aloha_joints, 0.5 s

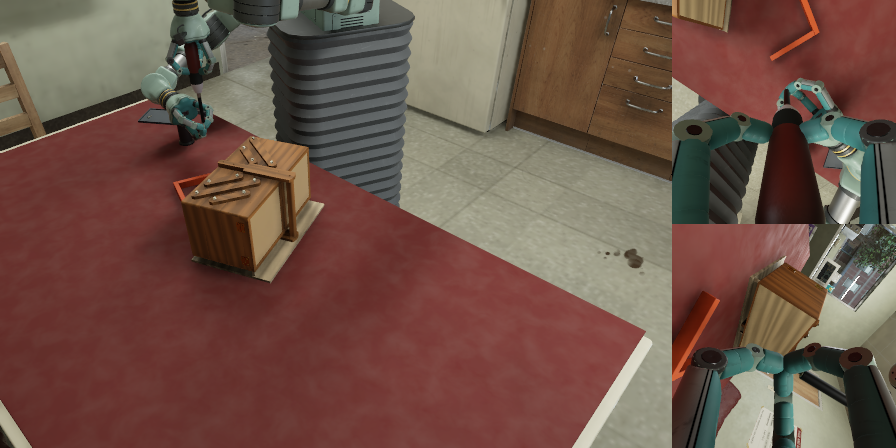R joints 56 5 -77 49 -61 80 55, 467 163 128, -39 90 -19, -8 18 98, 0, tips 0 -8 131, 7 3 131, -7 4 131. L joints 101 37 -93 110 -118 111 42, 463 161 287, 0 2 -100, 100 10 0, 25, tips 0 22 132, 18 -9 131, -17 -8 131. Torso joints 399. Base. Camera 634 1547 835, -29 -74 -61, -93 37 -1
[1.756, 0.644, -1.619, 1.915, -2.057, 1.944, 0.731, 0.18, 0.000, 0.022, 0.132, 0.018, -0.009, 0.131, -0.017, -0.008, 0.131, 0.980, 0.081, -1.343, 0.848, -1.056, 1.389, 0.965, 0.00, 0.000, -0.008, 0.131, 0.007, 0.003, 0.131, -0.007, 0.004, 0.131, 0.399, 0.000, 0.000, 0.000]

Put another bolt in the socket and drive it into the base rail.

[1.758, 0.644, -1.618, 1.915, -2.056, 1.945, 0.731, 0.07, 0.000, 0.007, 0.121, 0.000, 0.005, 0.115, -0.003, 0.001, 0.121, 0.980, 0.081, -1.343, 0.849, -1.057, 1.388, 0.965, 0.00, 0.000, -0.007, 0.130, 0.004, 0.002, 0.129, -0.004, 0.002, 0.129, 0.399, 0.000, 0.000, 0.000]
